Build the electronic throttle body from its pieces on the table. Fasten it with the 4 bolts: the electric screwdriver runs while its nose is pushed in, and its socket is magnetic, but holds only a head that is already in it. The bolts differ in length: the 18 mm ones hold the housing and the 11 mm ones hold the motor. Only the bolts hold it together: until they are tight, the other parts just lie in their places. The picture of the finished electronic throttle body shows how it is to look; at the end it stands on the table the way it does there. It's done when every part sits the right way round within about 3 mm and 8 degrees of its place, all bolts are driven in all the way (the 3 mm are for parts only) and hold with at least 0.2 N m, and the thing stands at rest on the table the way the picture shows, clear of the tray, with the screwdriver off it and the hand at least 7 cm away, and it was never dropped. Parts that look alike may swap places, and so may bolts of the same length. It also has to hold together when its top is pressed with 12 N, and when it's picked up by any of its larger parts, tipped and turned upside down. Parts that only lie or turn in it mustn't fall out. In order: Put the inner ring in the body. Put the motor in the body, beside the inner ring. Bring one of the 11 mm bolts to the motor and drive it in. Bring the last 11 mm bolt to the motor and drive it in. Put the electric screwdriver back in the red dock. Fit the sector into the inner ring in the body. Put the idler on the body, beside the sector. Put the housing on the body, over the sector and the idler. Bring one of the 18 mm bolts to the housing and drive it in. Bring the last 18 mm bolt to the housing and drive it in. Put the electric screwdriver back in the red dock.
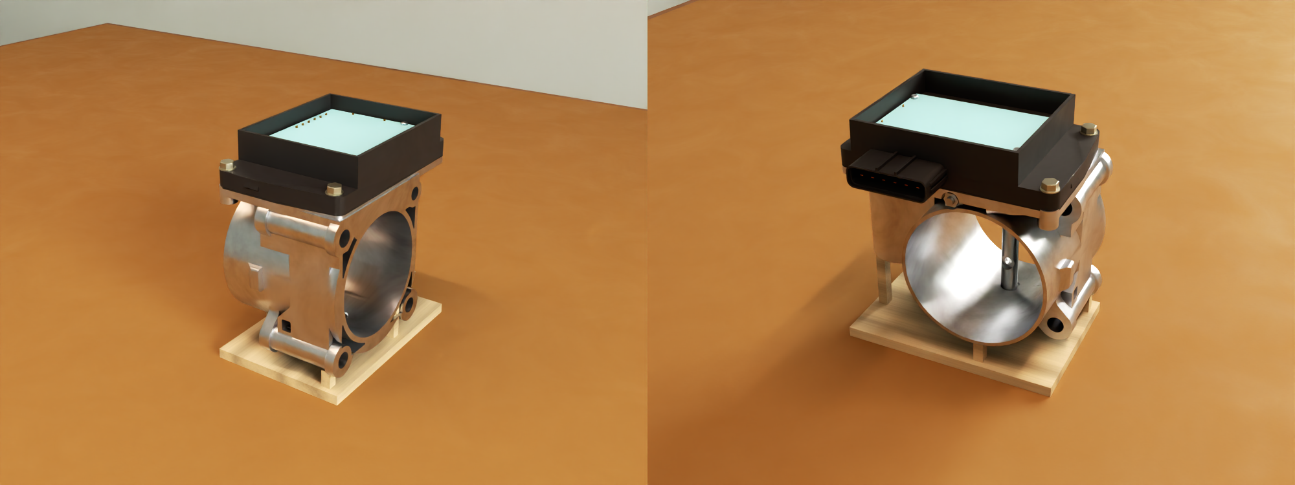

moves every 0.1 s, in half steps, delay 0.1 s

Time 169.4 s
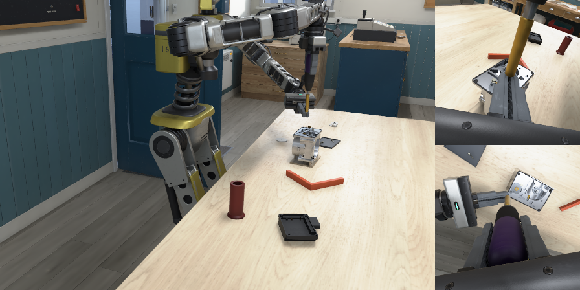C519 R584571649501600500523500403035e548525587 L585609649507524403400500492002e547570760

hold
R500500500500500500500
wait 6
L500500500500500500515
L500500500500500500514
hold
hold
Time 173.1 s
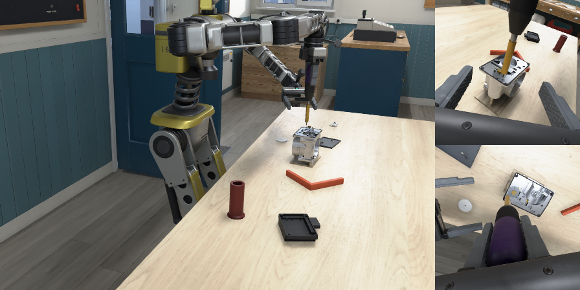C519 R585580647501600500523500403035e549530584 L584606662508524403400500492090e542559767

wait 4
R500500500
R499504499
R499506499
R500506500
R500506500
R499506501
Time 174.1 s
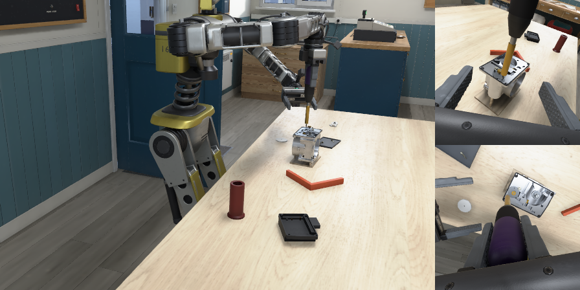C519 R585582646501600500523500403035e549531584 L584606662508524403400500492090e542559767

R500504500
R500504500
hold
hold
hold
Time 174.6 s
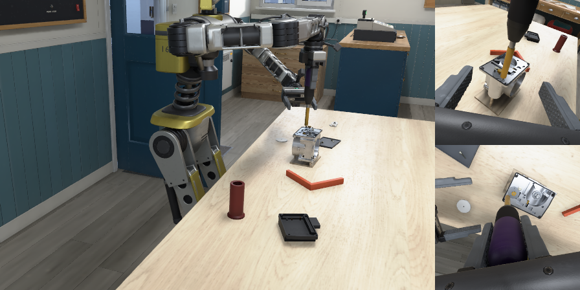C519 R585583646501600500523500403035e549532584 L584606662508524403400500492090e542559767

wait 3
R500500500
R500504500
R500508500e500498500
R500512500
R500512500
R500510500 L500500500
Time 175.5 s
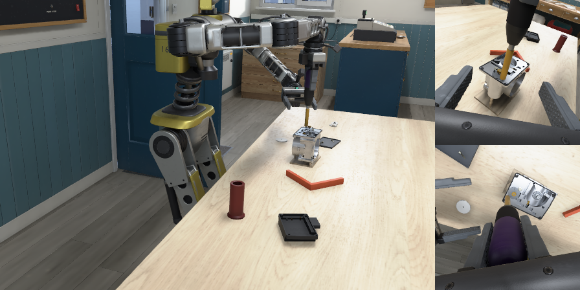C519 R585585646501600500523500403035e549532584 L583606662508524403400500492090e542559767

hold
R501508501
hold
R500508500
R500508500
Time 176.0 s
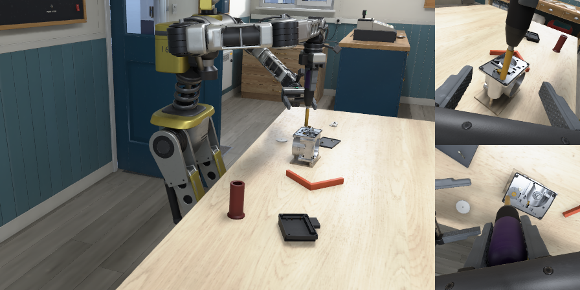C519 R585585646501600499523499403035e549532584 L583606662508524403400500492090e542559767

hold
R501510501
hold
hold
hold
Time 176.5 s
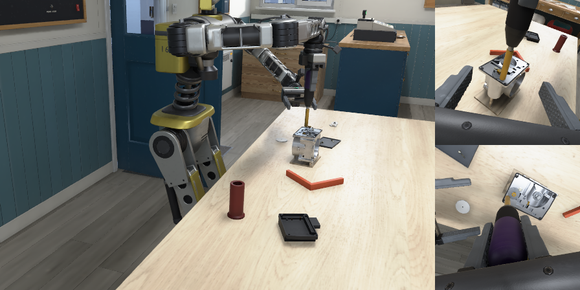C519 R585585646501600500524499403035e549532584 L583606662508524403400500492090e542559767

hold
R500510500
hold
hold
R501510501
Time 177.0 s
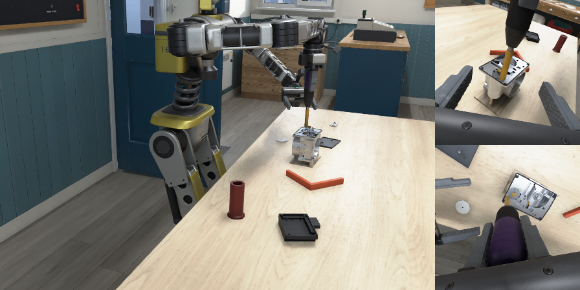C519 R585585646501600500524500403035e549532584 L583606662508524403400500492090e542559767

hold
R500510500
R500510500
hold
R500512500
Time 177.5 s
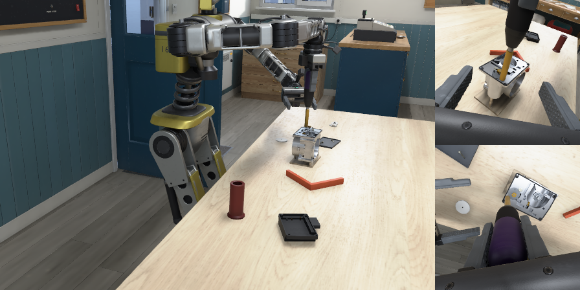C519 R585586646501600500524500403034e549532584 L583606662508524403400500492090e542559767

hold
hold
hold
hold
hold
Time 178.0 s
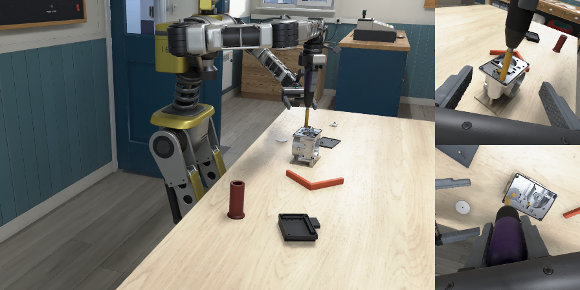C519 R585586646501600500524500403035e549532584 L583606662508524403400500492090e542559767

hold
hold
hold
hold
hold
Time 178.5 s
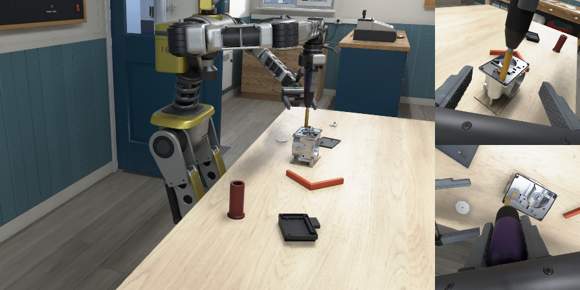C519 R585586646501600500523500403035e549532584 L583606662508524403400500492090e542559767

hold
hold
hold
hold
hold
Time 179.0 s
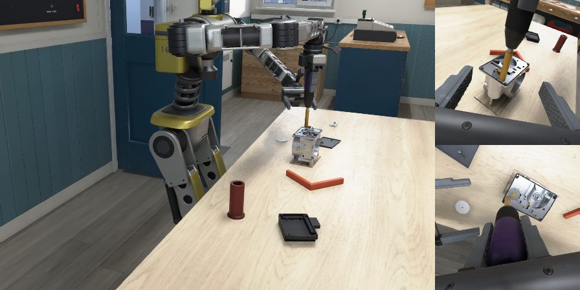C519 R585586646501600500523500403035e549532584 L583606662508524403400500492090e542559767

hold
R500510500
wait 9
R500508500
R500502500
R500494500
R500488500
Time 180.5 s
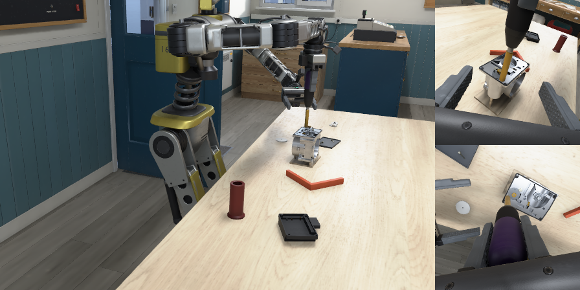C519 R585585646501600500523500403035e549532584 L583606662508524403400500492090e542559767

R500482500
R500464500
R499458501
R501464501
R500476500
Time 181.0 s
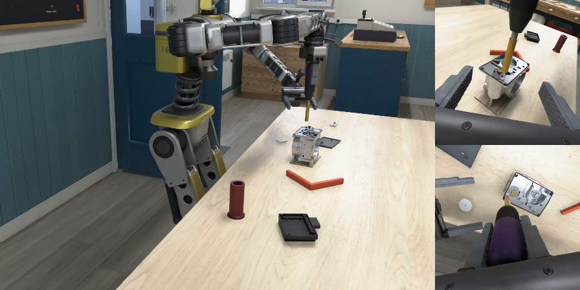C519 R585578646501600500523500403035e548529584 L584606662508524403400500492090e542559767

R500488500
hold
hold
R499498501
hold
hold
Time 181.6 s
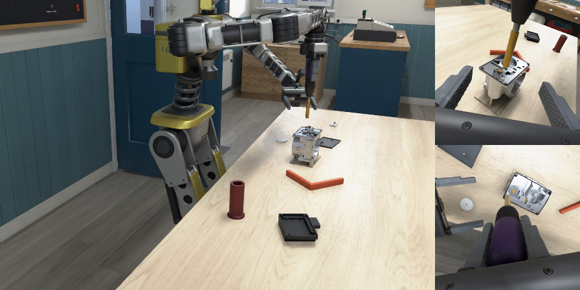C519 R585576647501600500523500403035e548528585 L584606662508524403400500492090e542559767

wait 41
R499490499 L501500504501500499503
R497472497 L508504515507500496500
R492456488500502500500e493472490 L517510525515500492496
R481452464500508500500 L526516538523502490500
R466458439500516500500 L535518547530502486500
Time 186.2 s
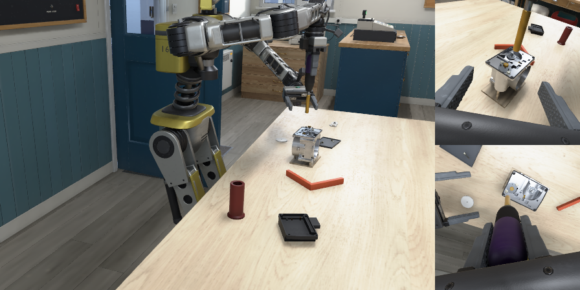C519 R583569643501600500520500402035e547523581 L587608667509533406400506493088e543554768

R456480421500520500500 L540522556536502483500
R450500413500522500500e465500408 L544522563539502484497
R449510408499522501500 L545524567539504484500
R449508408500522503500 L546522566539506484500
R449508411500522503500e446506414 L545522567540506485500
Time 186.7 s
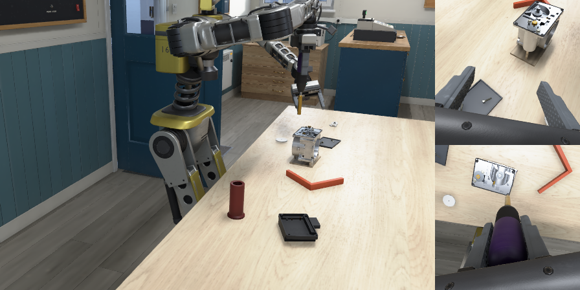C519 R570568620501600500501500400035e537524556 L599614684513562423403522502085e544545768

R449510411499522501500 L545522567540508488496
R449510411500522500500 L545522567540508488500
R449510411501522501500 L545522567540508488500
R451508410499522501500e417510432 L545520567542510489500
R451508410499522501500 L546520569543512491497
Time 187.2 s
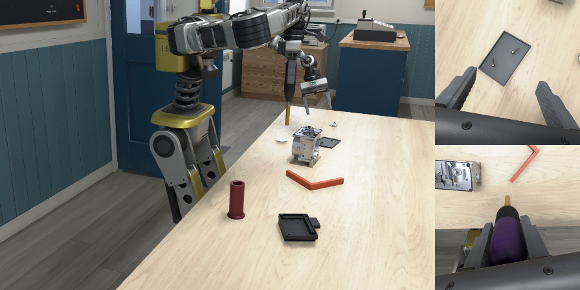C519 R557571595501600500480500402035e517527536 L611620703516585450406529520081e546548767

R449508411500522500500 L546518569541512492507
R449510411500522500500 L543516569541512492500
R449510411499522501500 L542518570541514495500
R449508411499522501500e395512471 L545518570541514498496
R452508411500522500500 L543516569541514498500
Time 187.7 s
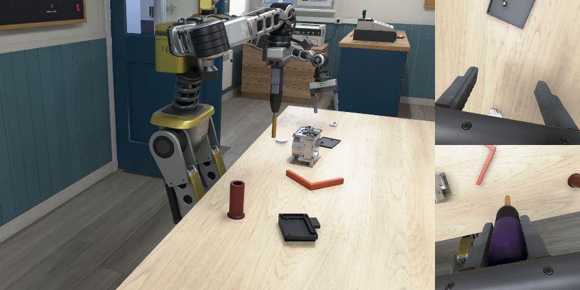C519 R543573571501600499460500408035e490532523 L624624722517597484411522541073e551557763

R452508411500522500500 L543516569541514498500
R449508411499522501500 L543516569541514501500
R449508411499522501500 L541520566540514502497
R452508411500522500500 L535526557535514500507
R452508411500522500500 L529534544528512501500
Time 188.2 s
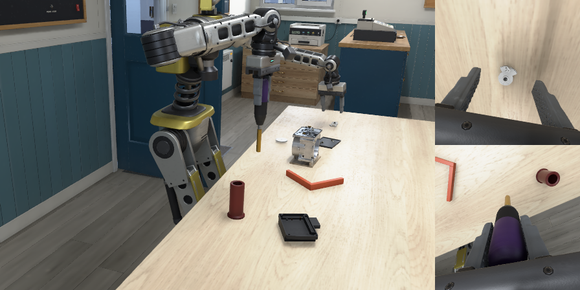C519 R529576546501600500442500419035e462537523 L635629740517597517418504557071e559564755

R449510411499522501500 L517538528517506501500
R452510414499522501500 L509536513508504500500
R458512427500518500500 L503528506504502499500
R469514445500514500500 L501518501
R482518468 L500510500
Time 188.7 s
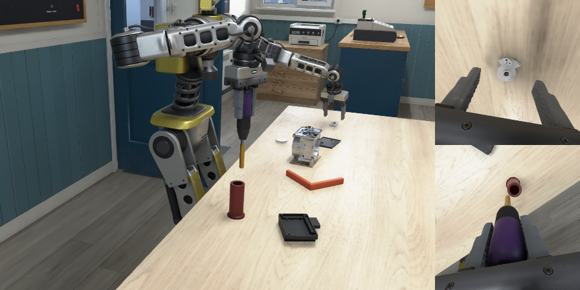C519 R517580525500600500428500431035e446539528 L637637744517595526419498559071e561568751

R494518487
R500510497
hold
hold
hold
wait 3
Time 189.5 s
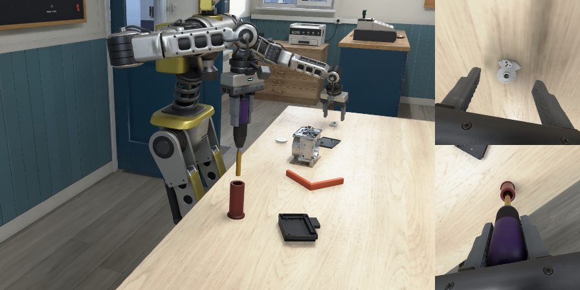C519 R517583524500600499428500431035e445539528 L637638744517595526420498559071e561568751

hold
R499498501500502500500
R500504500
R500522500
R500546500
R499572501
R499584501
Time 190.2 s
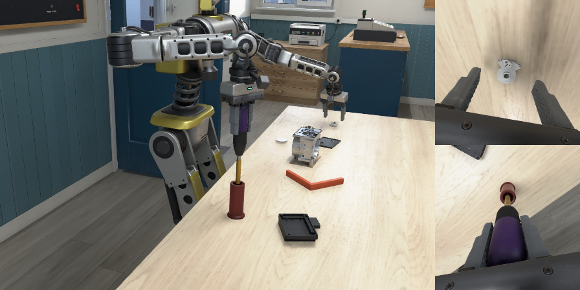C519 R517593524500600499427500432035e445539528 L637638744517595526420498559071e561568751

R500576500
R500560500
R500542500
R500526500
R500518500
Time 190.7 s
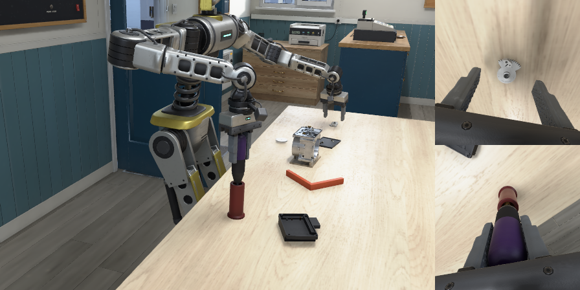C519 R517609524500600499427500432035e446539528 L637637744517595526420498559071e561568751

R499514501
R500508500
hold
hold
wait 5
R501500501501500499519
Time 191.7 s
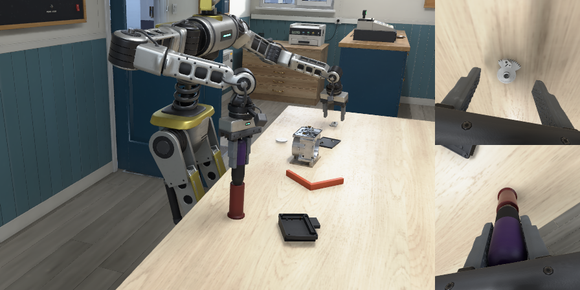C519 R516611523500600499427499432035e446539528 L637638744517595526420498559071e561568751

hold
hold
hold
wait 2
R499490501
R499472501
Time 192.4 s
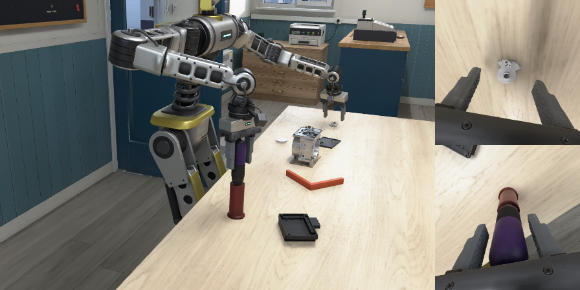C519 R517611524500600500427500432054e446539528 L637638744517595526420498559071e561568751

R501448501
R503424500
R500418500
R499424499
R499440499
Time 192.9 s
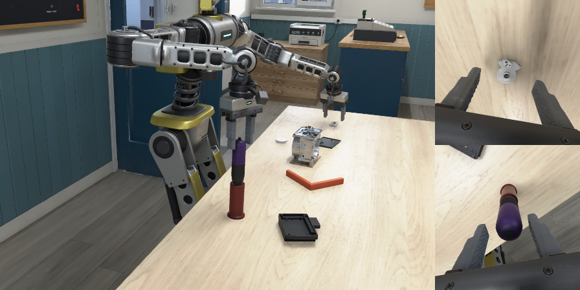C519 R517593524501600499427500432054e444538529 L637638744517595526420498559071e561568751

R500460500
R499478501
hold
hold
hold
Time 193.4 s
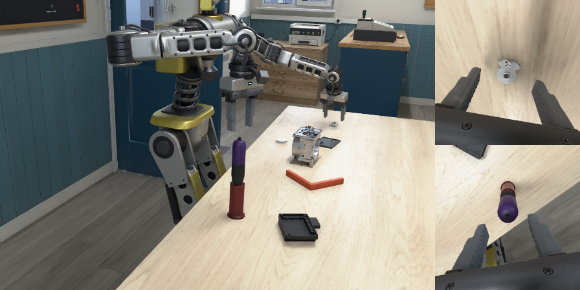C519 R516586524500600500427500432054e444538528 L637638744517595526420498559071e561568751

hold
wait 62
L500500500500500500487
L501506504500504500500
L507514510501506499481
L508526515503506500500
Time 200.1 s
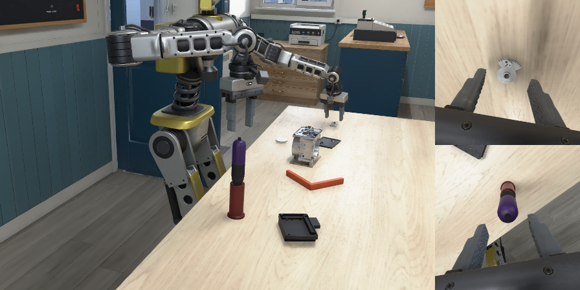C519 R516586524500600500427500432054e444538528 L638639745518595526421498561047e561568750

L511534515503506500500
L509530513
L505520509
L504510504
L501504501501500499503
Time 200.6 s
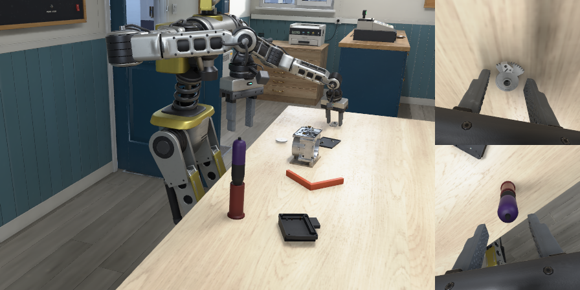C519 R516586524500600500427500432054e444538528 L640645748518595526422498563047e563571747

hold
hold
L500500500500500500496
L500500500500500500460
L500500500500500500460
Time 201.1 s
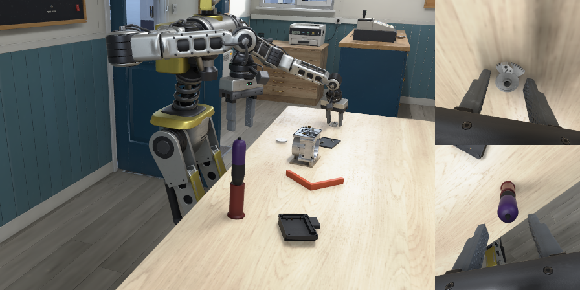C519 R516586524500600500427500432054e444538528 L640646748519594527423498563029e563571747

L499500499500500500490
L500500500500500500490
L500500500500500500490
hold
hold
hold
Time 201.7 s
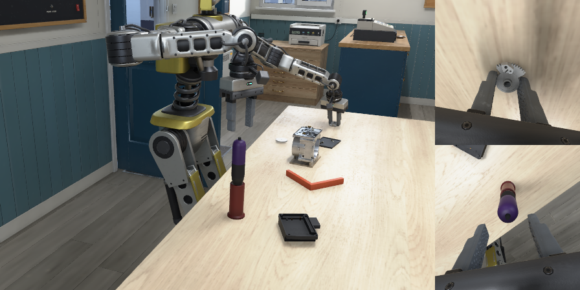C519 R516586524500600500427500432054e444538528 L640646748519594527423498563029e563571747

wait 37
R501498501 L500496500
R511496512504508499500 L499480499499500501500
R521492527511518498500 L497460494496500501500
R535484544520528495500 L490444474488504505500
R542480559526536493504 L480436448480508510500
R549480566529542493500 L470444425468510515500
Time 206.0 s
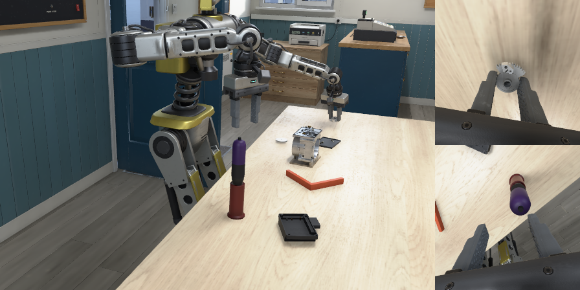C519 R522583531504599510417509445054e449538527 L638636744517596521424500565029e561566752

R553480568533544495500 L462458408461512519500
R553482568536544497500 L460464399457512521500
R552484569535542500500 L458466397457514521500
R552486569537542502500 L458466397457514521500
R553488568538540503503 L460466396455514519500
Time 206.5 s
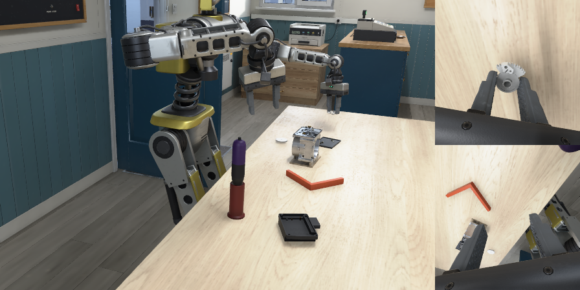C519 R536578550516592536403522487058e457539524 L628625718500599484431512571029e561565753

R553490568538538506500 L461464398455514516500
R553490568539538508500 L458462397455512516500
R553492568539538510496 L458460400455512516500
R552494566540536512497 L460458402454512515500
R552498569543532515500e537504496 L460458402454512515500
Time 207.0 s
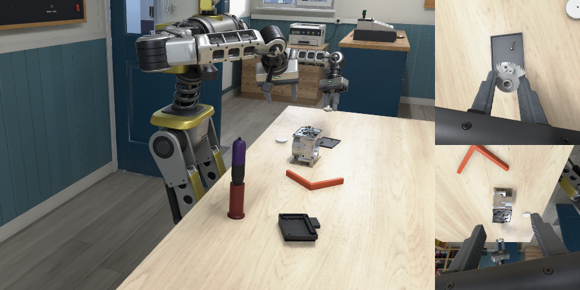C519 R551576569527576559405511529057e466541522 L617614691482582446436532570029e561569750

R553498568545530516500 L459458405454510515500e498536477
R552502566543530518500e541512498 L461458406453510513500
R550504568544528519500 L461460406454510512500
R552504566544524519500 L464456406454508512500
R552510566546522521504 L462456405454506512500
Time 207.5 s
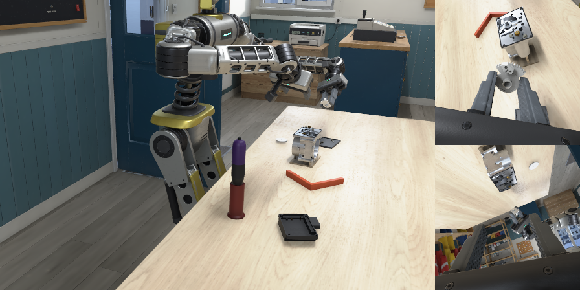C519 R565576588535553577418478552058e479545522 L606603665467550420438553558029e561579742

R552510563546520521500e555530507 L464454406454506512500
R551512565546518523497 L463456409453506510500
R552514563544516525500e554562521 L465456410453506510500
R549514563541512522500e548578529 L465454413453504510500
R540516556529508514500e540570532 L468462423460502509500
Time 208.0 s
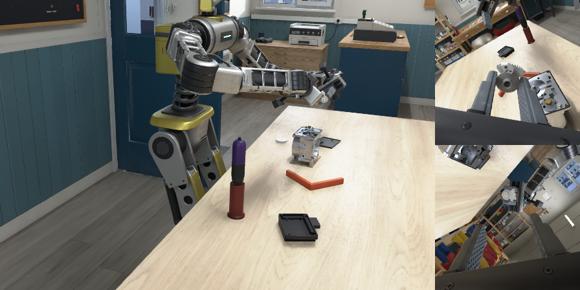C519 R579579606540526588436439547059e494559527 L596590639459507409434567535029e558593728

R532514550517506506500e534556529 L475470436467502508500
R521508538508504503500 L482476457476502506500
R512506525e515520513 L489486473484500503500
L494492487493500501500
hold
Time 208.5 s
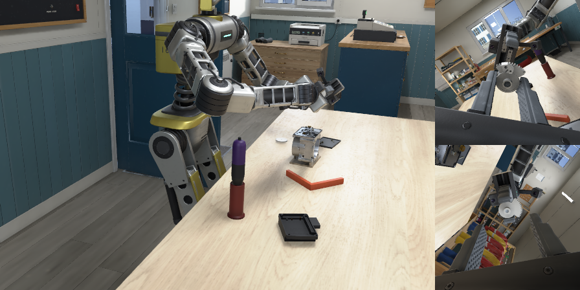C519 R586582616542517589441430541059e500568532 L591584626458483411431570519029e556598718

R500500500
hold
hold
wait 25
R503502506500500500487
R508504517501504499500
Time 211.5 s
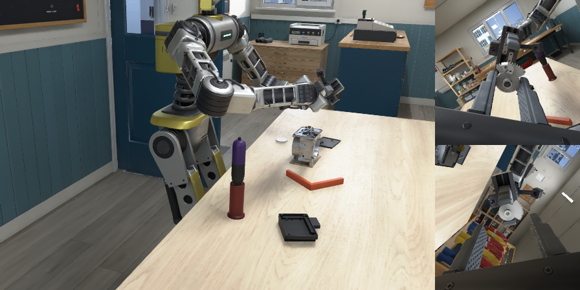C519 R586582617542518589441431542054e500568532 L591584626458483411431569519029e556598718

R513504529503506497476
R518506541504506499500
R519506539501506499500
R516504529501504499500
R508502517
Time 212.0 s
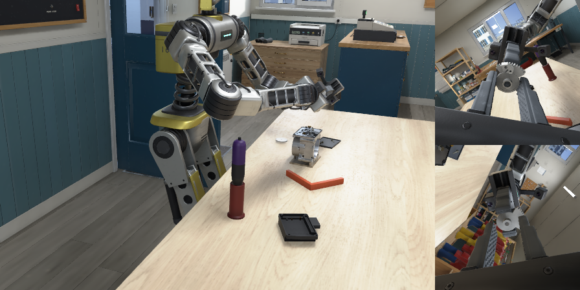C519 R590583626547515587442431543030e506571536 L591584626458483411431569519029e556598718

hold
hold
R500500500500500500469
hold
hold
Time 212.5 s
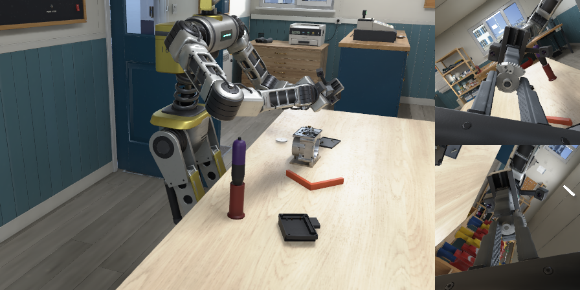C519 R590583626547515587442431543011e506571536 L591583626458483411431569519029e556598718

hold
hold
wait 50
L501502499500500500514
L501502499500500500513
L500500500
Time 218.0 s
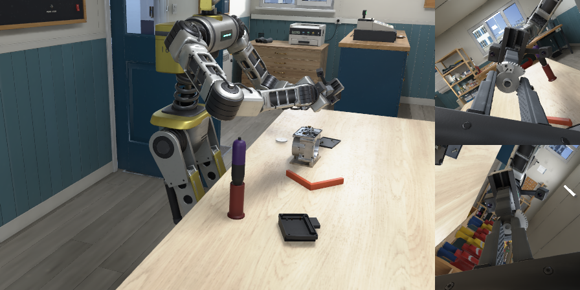C519 R590583627547515587442431543011e506571536 L591584626458482411431569519043e556598718

hold
hold
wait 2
L506502513
L515506532500500500505
L524516556506500497500
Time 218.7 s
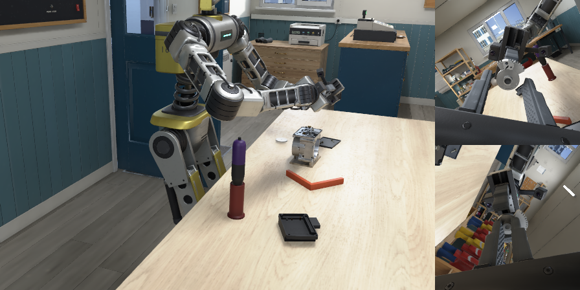C519 R590583627547514587442431543011e506571536 L592584629458482411431569519045e556598719

R500500500499500501500 L526526573516500494500
R499506501490500504500 L521538583533500489500
R498514504478498506500 L511550584549500485504
R497524506464496511500 L505554580555500483500
R495534507451496517500e554390497 L499554576556498482503
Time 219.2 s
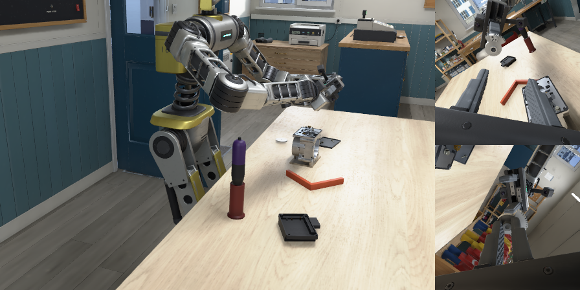C519 R590586628544530584445435552011e511560534 L597595651458517411438566542051e558588736

R494538505442496520500 L491554573559498482500
R491540505441494521500 L484556569559498482504
R493538501441494521500 L476556563558496480500
R494538500439494523500 L469554558558494480504
R493534498441492524500 L462552553556494479500
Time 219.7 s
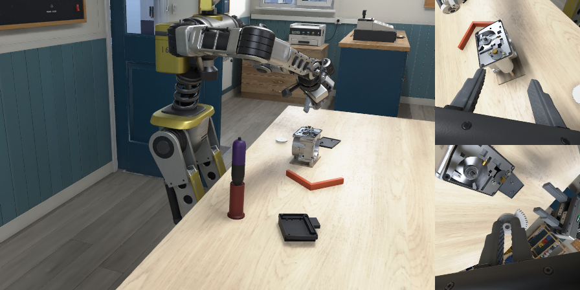C519 R588597628530577556451462578011e528531544 L591610669469568434446544571062e554574753

R492532500444490524500 L458550549556494479503
R489532499444490524500 L451550544556494479500
R489530499445490526500 L444548543556494479504
R490534501451490523500e545488594 L437548538556492479500
R492540500461492519500 L435548529552492477500
